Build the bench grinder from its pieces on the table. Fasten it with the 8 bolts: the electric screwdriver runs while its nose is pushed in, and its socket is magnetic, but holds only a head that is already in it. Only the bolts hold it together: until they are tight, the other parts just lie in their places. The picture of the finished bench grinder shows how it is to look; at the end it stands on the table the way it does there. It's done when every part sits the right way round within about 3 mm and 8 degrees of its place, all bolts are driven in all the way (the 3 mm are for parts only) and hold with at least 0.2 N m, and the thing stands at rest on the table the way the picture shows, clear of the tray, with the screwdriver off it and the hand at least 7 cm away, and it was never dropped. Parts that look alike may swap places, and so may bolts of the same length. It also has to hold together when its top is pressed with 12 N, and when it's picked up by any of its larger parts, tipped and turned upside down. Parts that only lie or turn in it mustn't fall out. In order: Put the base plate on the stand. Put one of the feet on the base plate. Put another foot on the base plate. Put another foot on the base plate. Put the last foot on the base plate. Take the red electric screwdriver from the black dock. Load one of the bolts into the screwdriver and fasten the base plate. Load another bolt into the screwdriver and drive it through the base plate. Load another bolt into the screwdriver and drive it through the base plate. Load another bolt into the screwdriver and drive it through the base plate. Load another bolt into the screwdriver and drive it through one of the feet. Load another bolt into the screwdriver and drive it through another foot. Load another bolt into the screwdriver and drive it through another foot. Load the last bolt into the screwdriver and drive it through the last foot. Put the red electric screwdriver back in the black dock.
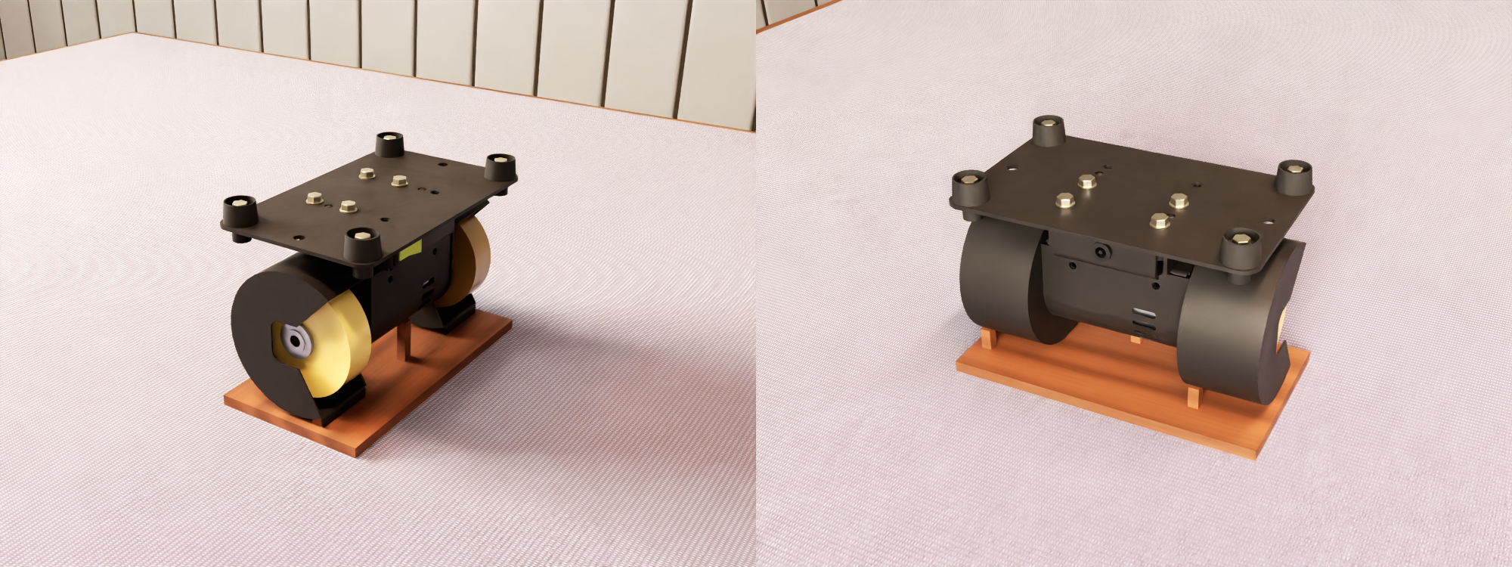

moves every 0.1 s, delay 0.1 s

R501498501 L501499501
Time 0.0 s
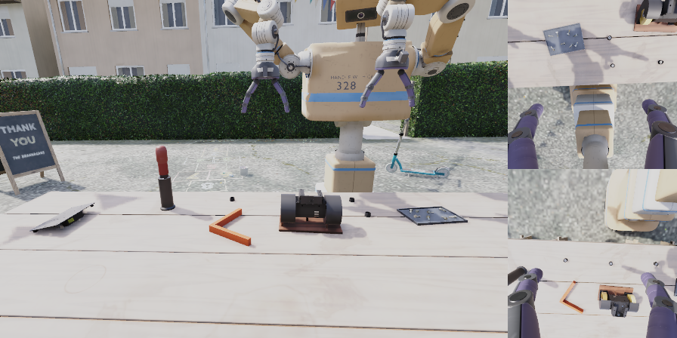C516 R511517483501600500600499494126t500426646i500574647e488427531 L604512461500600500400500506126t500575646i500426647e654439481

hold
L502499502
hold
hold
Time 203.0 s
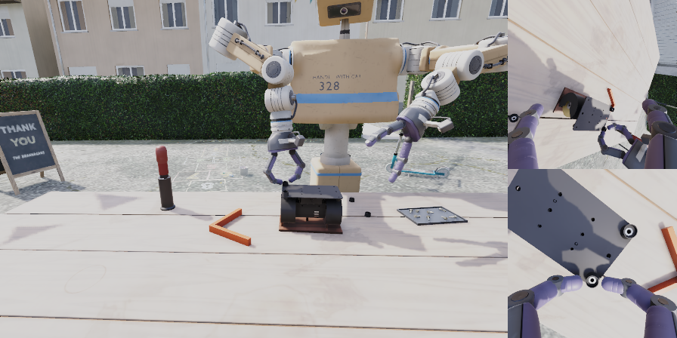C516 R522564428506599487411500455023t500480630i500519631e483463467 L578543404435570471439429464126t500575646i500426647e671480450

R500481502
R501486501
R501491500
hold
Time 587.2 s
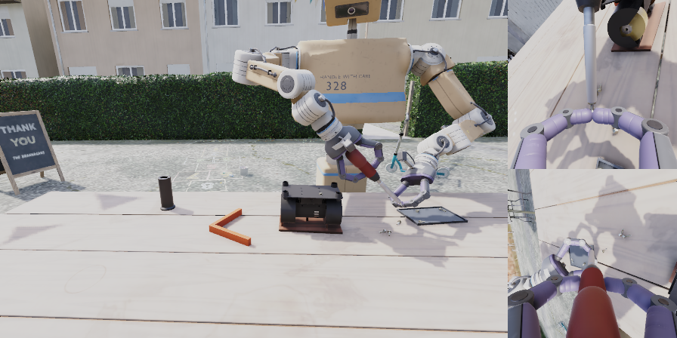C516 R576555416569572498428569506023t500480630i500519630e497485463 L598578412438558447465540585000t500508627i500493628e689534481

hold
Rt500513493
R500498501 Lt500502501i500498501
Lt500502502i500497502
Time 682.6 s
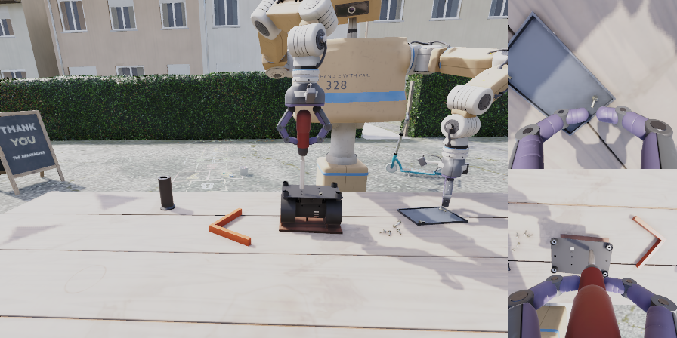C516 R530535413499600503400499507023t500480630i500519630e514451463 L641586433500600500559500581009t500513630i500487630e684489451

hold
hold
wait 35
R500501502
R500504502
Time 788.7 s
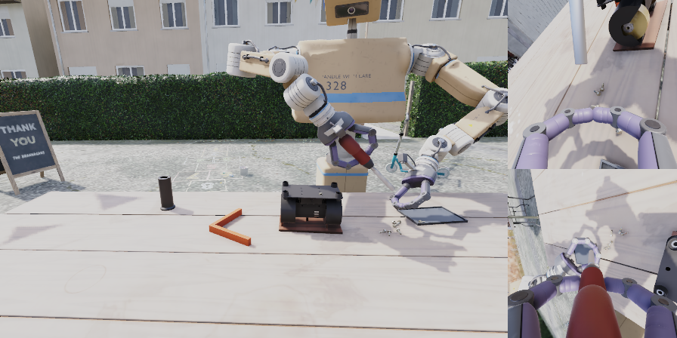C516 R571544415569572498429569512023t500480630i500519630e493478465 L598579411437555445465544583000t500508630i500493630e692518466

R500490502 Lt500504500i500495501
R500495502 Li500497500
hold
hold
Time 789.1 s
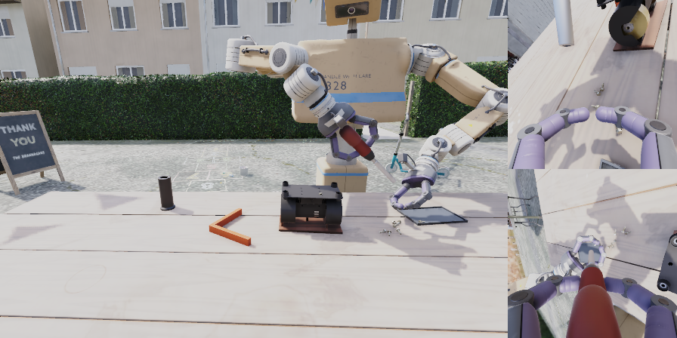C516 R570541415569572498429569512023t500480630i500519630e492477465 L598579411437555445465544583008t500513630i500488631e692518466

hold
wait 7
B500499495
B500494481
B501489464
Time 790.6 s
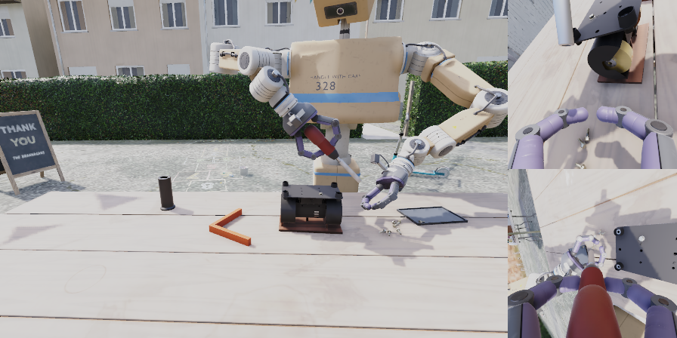C516 R545541421568572487432569523023t500480630i500519630e476477482 L572579413429555456479544588009t500513630i500487630e674518452

hold
hold
hold
hold
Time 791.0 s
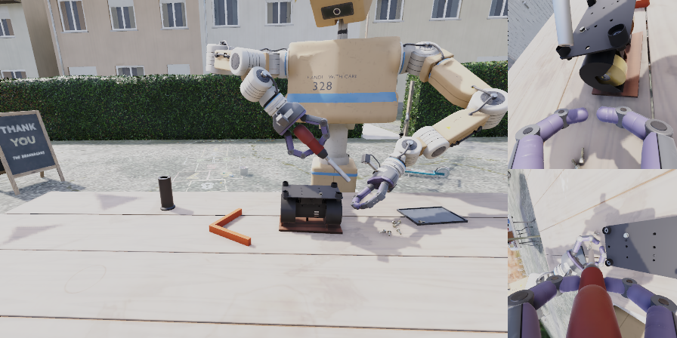C516 R543541422568572486432569525023t500480630i500519630e475477484 L570579413428555457480543588009t500513630i500487630e672518451

hold
hold
hold
hold
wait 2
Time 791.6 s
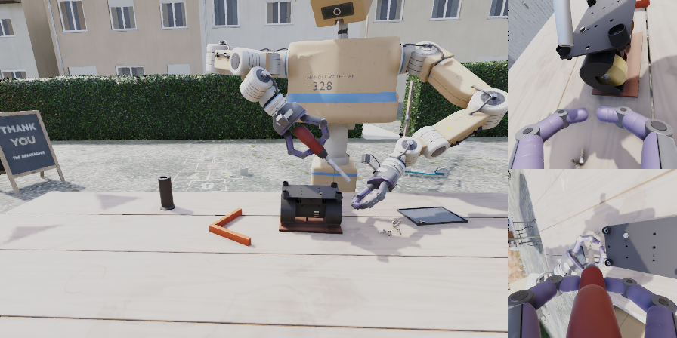C516 R543541422568572486432569525023t500480630i500519630e475477484 L570579413429555457480544588009t500513630i500487630e672518451

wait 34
L501499501500501500500
L502499501499503498500
L505498501497507496500
L507498502495513494500
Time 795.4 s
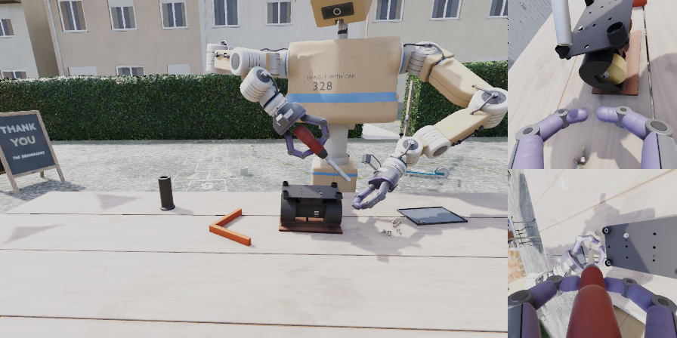C516 R543541422568572486432569525023t500480630i500519630e475477484 L570579413428556459486546588009t500513630i500487630e672516450

L509498501494519492500
L511498501493523490500
L513497501492524489500
L514496501491526489500e496474486
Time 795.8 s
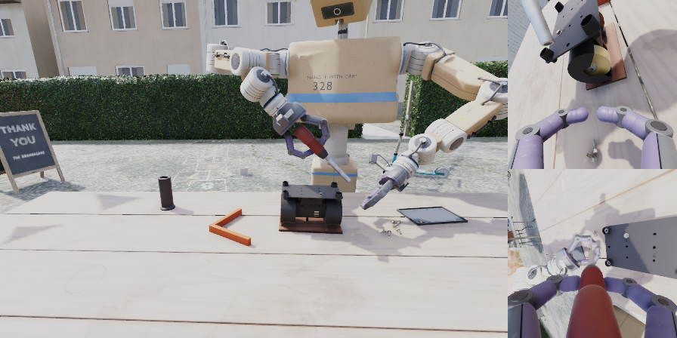C516 R543541422568572486432569525023t500480630i500519630e475477484 L575579414426563476521555581009t500513630i500487630e674508446

L513496500491526488500
L512496500491526488500
L512497501492526488500
L512497501492525488500
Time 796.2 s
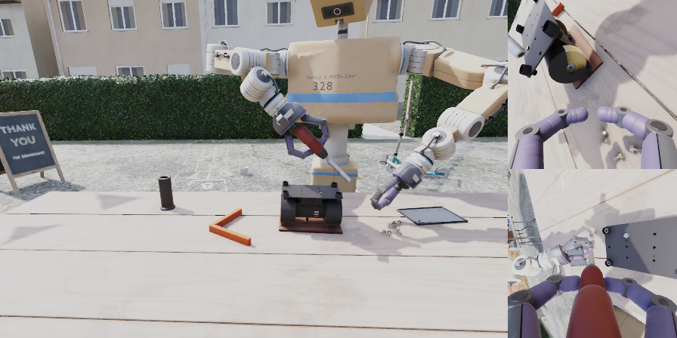C516 R543541422568572486432569525023t500480630i500519630e475477484 L581578414432573495558558557009t500513630i500487630e671498441

L511497501492525488500
L510498501491526488500
L510499501491525488500
L510499502491525488500e471479493
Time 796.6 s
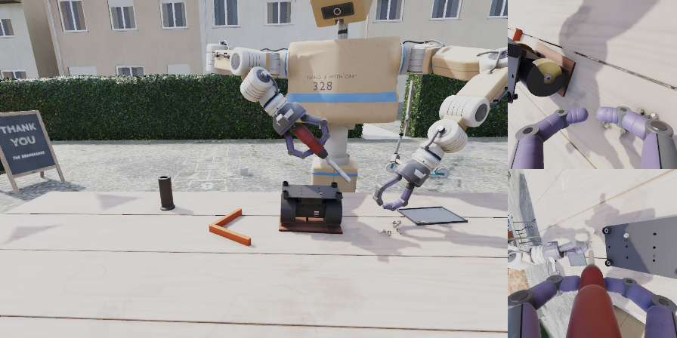C516 R543541422568572486432569525023t500480630i500519630e475477484 L586578414446584507583552523009t500513630i500487630e663489437

L510499502491525488500
L510499502491525488500
L511499503491525488500
L511500503491525488500e474493500
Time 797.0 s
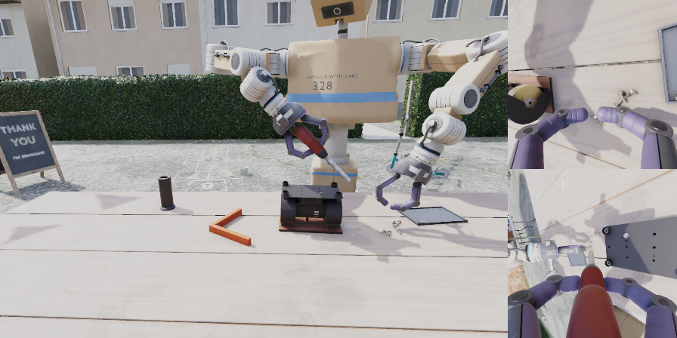C516 R543541422568572486432569525023t500480630i500519630e475477484 L591579415465593512591537482009t500513630i500487630e652481436

L511501503491525488500
L510503504491525488500e475500502
L509505503491525488500
L509507503492524488500e477505503
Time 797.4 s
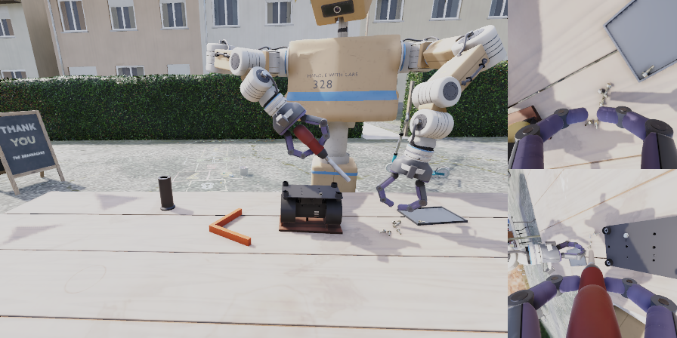C516 R543541422568572486432569525023t500480630i500519630e475476484 L595581416486599508582517445009t500513630i500487630e643479437

L508507502492521489500
L504507502494517492500e482508503
L502507501495512494500
L502507503498506497500
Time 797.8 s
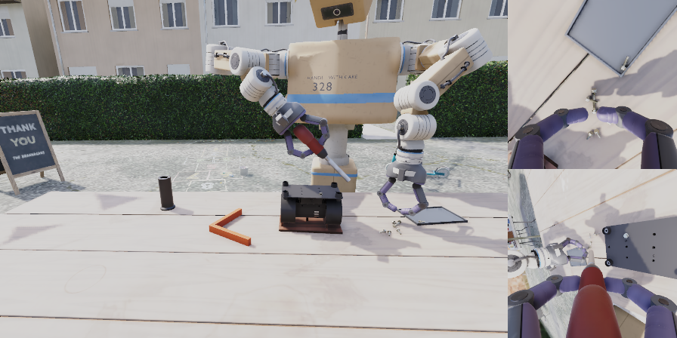C516 R543541422568572486432569525023t500480630i500519630e475477484 L598585416499600501565501424009t500513630i500487630e637482438

L501504502499502499500
hold
hold
hold
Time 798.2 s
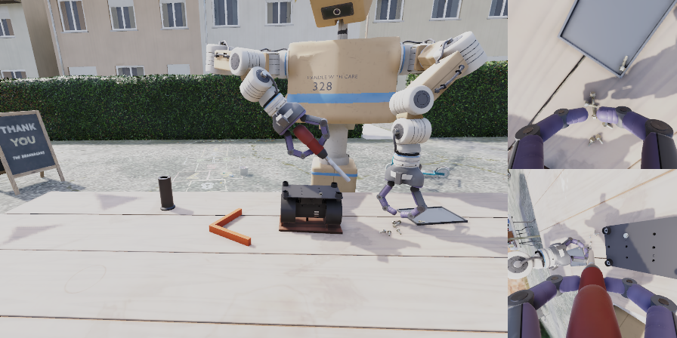C516 R543541422568572486432569525023t500480630i500519630e475477484 L598586416500600500564500423009t500513630i500487630e636483438

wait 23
L502502502
L503505502500499500500
L503507501500498500500
L502507500499498500500
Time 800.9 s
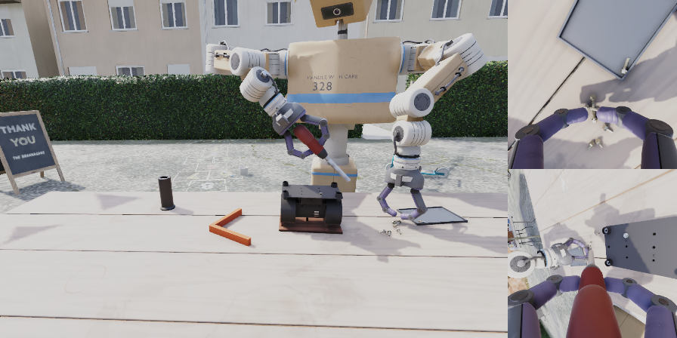C516 R543541422568572486432569525023t500480630i500519630e475477484 L599589416500600500565500424009t500513630i500487630e636484438

L501507500499498500500
L501507501
L501506501
L501507501
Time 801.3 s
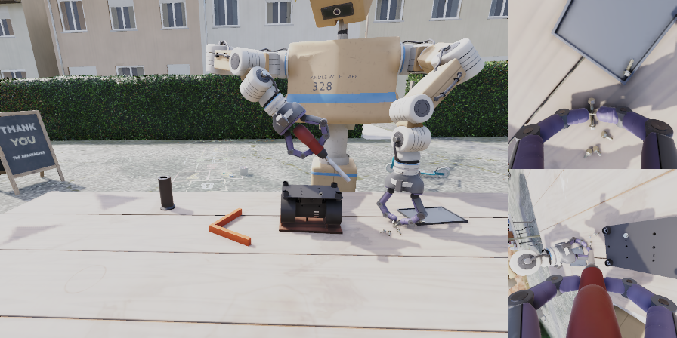C516 R542541422568572486432569525023t500480630i500519630e475477484 L599591416500600500566500425007t500513630i500489628e635487439

L502508501i500498504
L503510501i500496506e497514503
L503511501i500494508
L504513501t500497500i500495510
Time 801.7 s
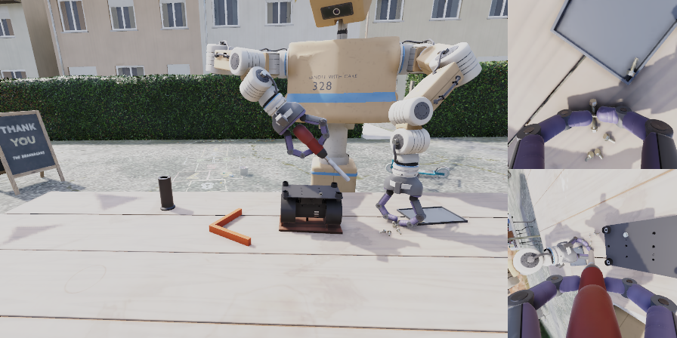C516 R542541422568572486432569524023t500480630i500519630e475477484 L598593416500600500566500425004t500513630i500493622e635489439

Lt500497499i500495508
L504512501t500493497i500502505
Lt500489494i500508502
Lt500489493i500510501
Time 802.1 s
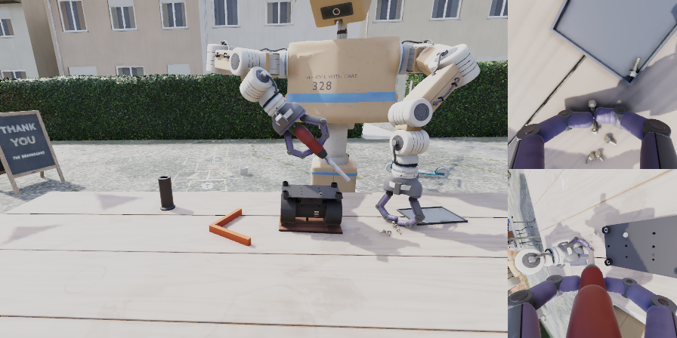C516 R542541422568572486432569525023t500480630i500519630e475477484 L598594416500600499566500425000t500508627i500494619e635490439

Lt500491495
Li500509504
hold
hold
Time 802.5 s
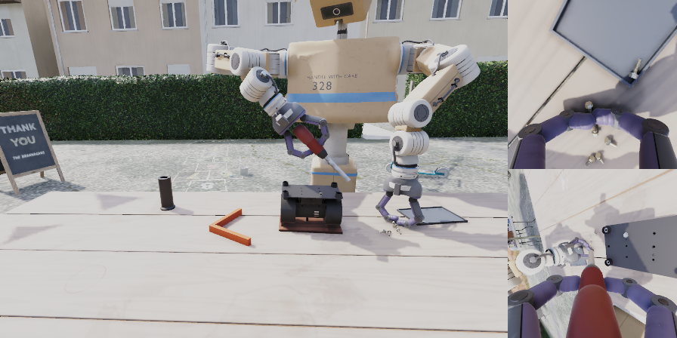C516 R542541422568572486432569525023t500480630i500519630e475477484 L598594416500600499566500425000t500507626i500495617e635490439

hold
hold
L503506500t500491496
L503503500
L504500500
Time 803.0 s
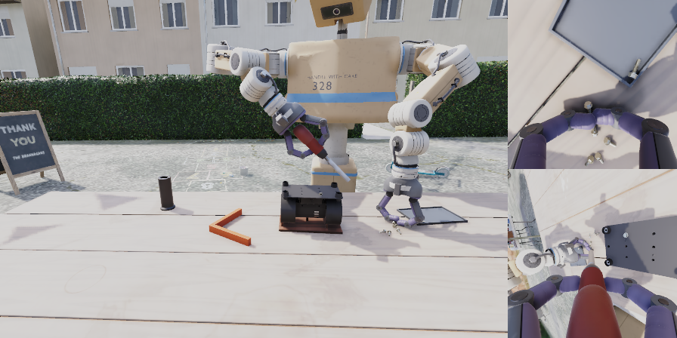C516 R542541422568572486432569525023t500480630i500519630e475477484 L598594416500600500566499425000t500507627i500496618e635490439

L504498501t500490494i500509503
L503496501t500489493i500510501
L502494502t500487491i500511499
L501499502t500486490i500512496
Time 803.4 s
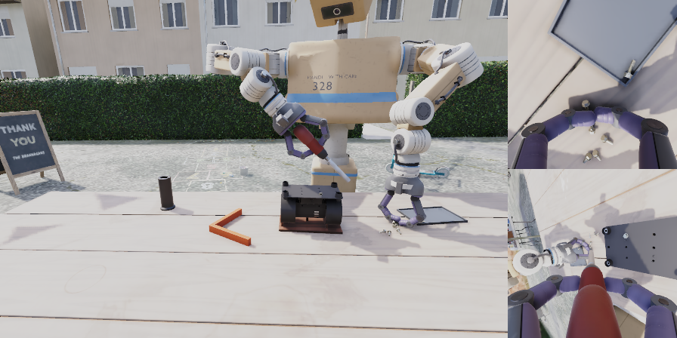C516 R543541422568572486432569525023t500480630i500519630e475477484 L599592416500600500566499425000t500509630i500496624e636488439

Lt500485489i500513495
hold
hold
Lt500485488i500514494
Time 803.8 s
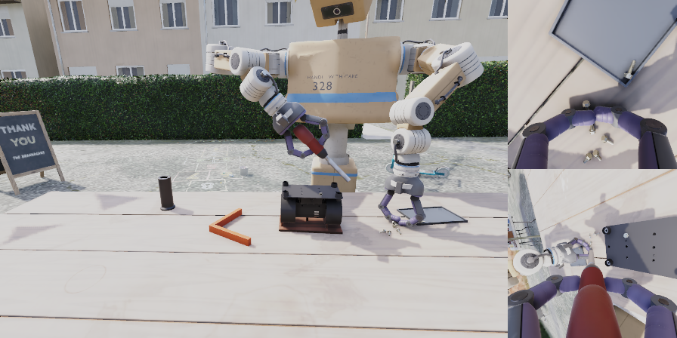C516 R543541422568572486432569525023t500480630i500519630e475477484 L599593416500600500566499425000t500509631i500496624e636489439

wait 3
L501498501
L500489501
L499477501t500484488
L500479501
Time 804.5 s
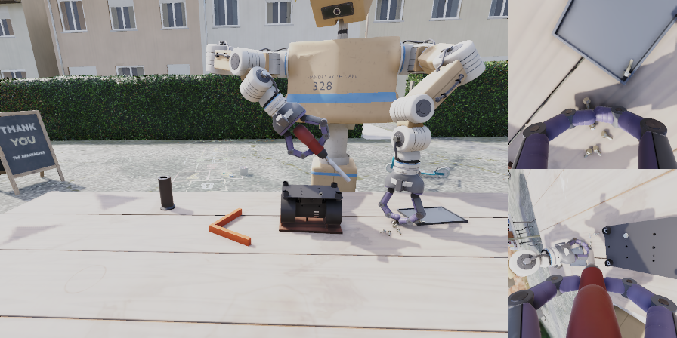C516 R543541422568572486432569525023t500480630i500519630e475477484 L599588416500600499566499425000t500508631i500496625e637486438

hold
Li500515493
Li500515492
hold
Lt500484487
hold
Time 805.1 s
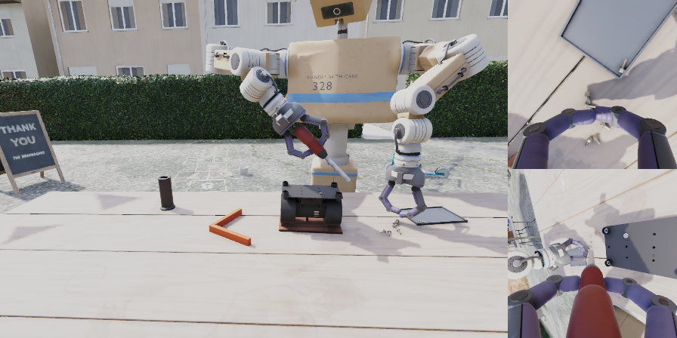C516 R543541422568572486432569525023t500480630i500519630e475477484 L598586416501600500566499425000t500508632i500496625e637484438

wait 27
L501500502500498500500t500485488i500514493
L500504503500495500500t500491492i500507498
L500508504500492500500t500501497i500496503
L500509504500491501500t500505499i500491505
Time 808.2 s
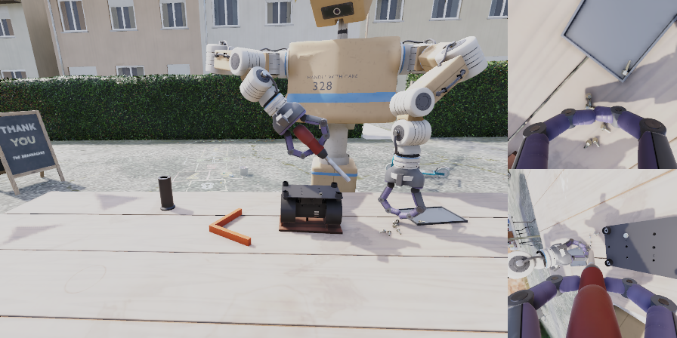C516 R543541422568572486432569525023t500480630i500519630e475477484 L598588416501600500572499430000t500509631i500496626e637486438

L500508503500493501500
L500507501t500503500i500494503
L500506501t500501500
L501506502
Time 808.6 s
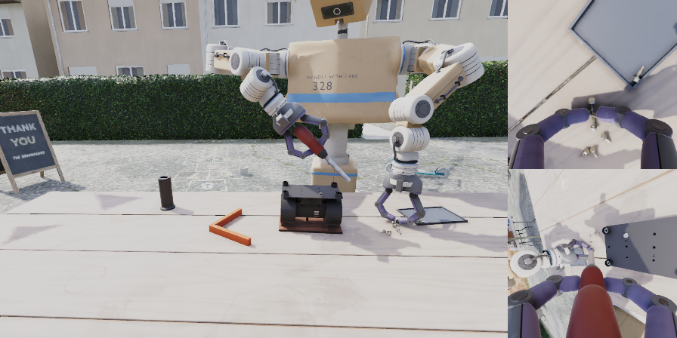C516 R543541422568572486432569525023t500480630i500519630e475477484 L598592417500600500576500435006t500513630i500490628e636489439

L503508501i500497503
L503510500i500496505
L504511499i500495507
L504512500i500495510
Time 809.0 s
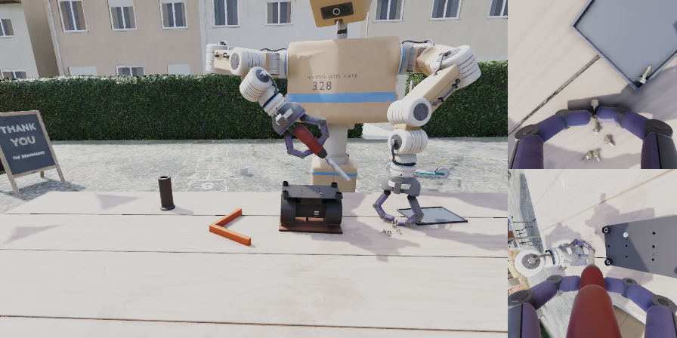C516 R542541422568572486432569524023t500480630i500519630e475477484 L597593417500600500576500435006t500513629i500490623e635491439

L504513500500499499500t500499500i500495507
L505513500t500495498i500502504
Lt500490496i500509501
Lt500488494i500514498
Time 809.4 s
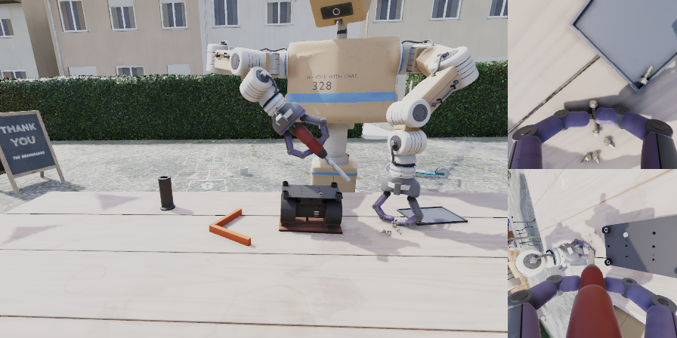C516 R542541422568572486432569525023t500480630i500519630e475477484 L597594417500600499576500435004t500510626i500489621e635491440

Li500514499
Lt500491496i500509504
Li500509503
Lt500493499i500510500
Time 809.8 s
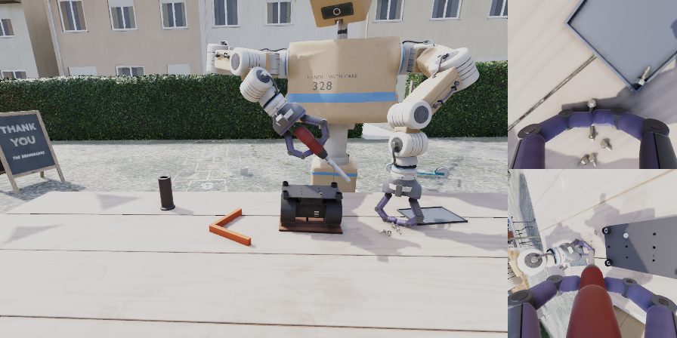C516 R543541422568572486432569525023t500480630i500519630e475477484 L598595416500600499576499435000t500507624i500494621e635492440

hold
Lt500492498i500511499
L502507503
L502504503
L502501503
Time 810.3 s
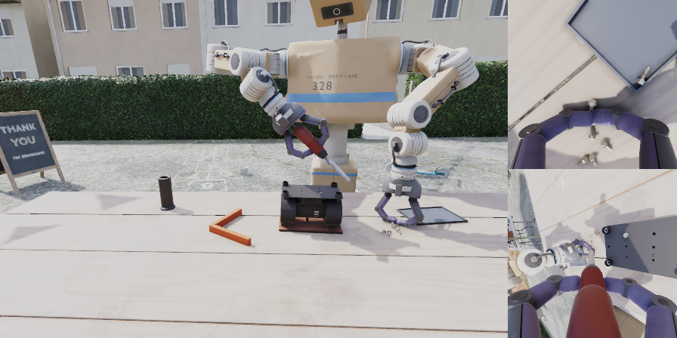C516 R542541422568572486432569525023t500480630i500519630e475477484 L598594416501600500576499435000t500507625i500494622e635491440

L502499503t500491497
L503497503t500490495i500512496
L503495504t500489494i500513494
L502489504t500488493i500514493
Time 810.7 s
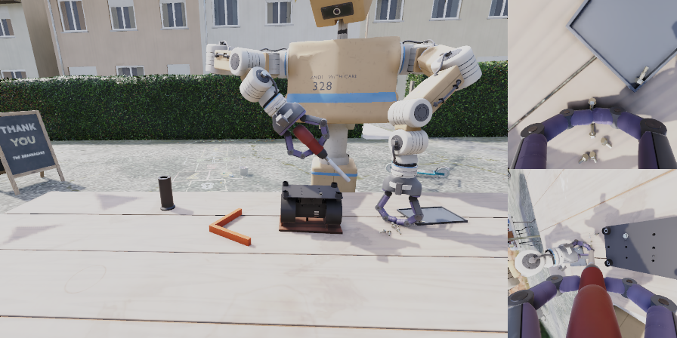C516 R542541422568572486432569525023t500480630i500519630e475477484 L598593417501600500576500435000t500504626i500495626e636490439

L501480503i500515491
L500479502t500490494i500516490
L501498501t500489493i500517489
hold
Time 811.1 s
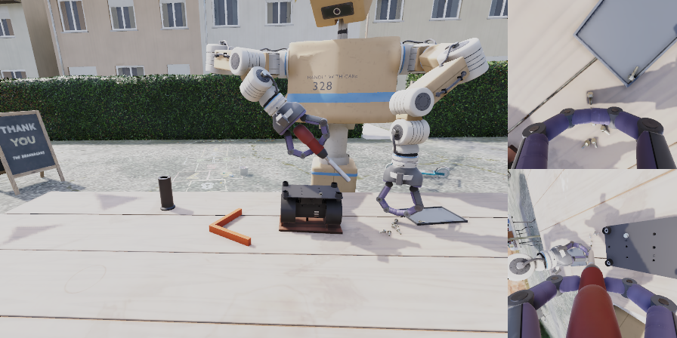C516 R543541422568572486432569525023t500480630i500519630e475477484 L598588417500600500576500435000t500503628i500495628e638487438

Li500517488
Lt500488492i500518488
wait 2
Li500519487
Lt500488491
hold
L501495501
L501490500
